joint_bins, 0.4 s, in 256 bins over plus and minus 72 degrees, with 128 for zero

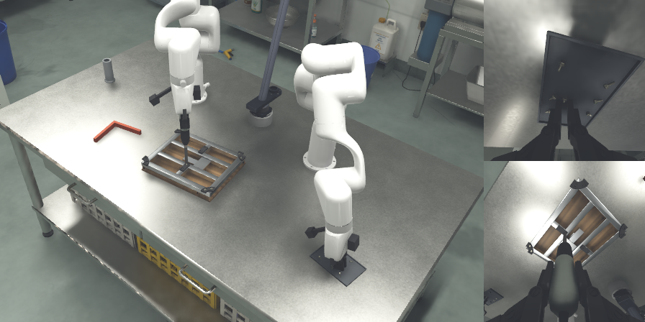R joints 38 5 3 108 0 67 83, 439 0 1008, 1 1 -100, -67 -75 -1, 31. L joints -4 24 -32 129 5 24 -122, 442 641 790, -2 20 -98, -100 -9 0, 8. Camera 1370 960 1989, -60 -46 -66, -63 78 3

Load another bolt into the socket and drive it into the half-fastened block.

128 128 128 128 128 128 128 0 128 128 128 128 128 128 128 1
